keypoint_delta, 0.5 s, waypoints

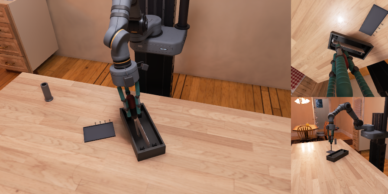R -54 660 704, 15 98 -15, -97 18 19, 32. Base. Camera 886, 0 64 77, 100 1 0

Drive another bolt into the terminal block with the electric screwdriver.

R574524439435515541495497521 B500500500
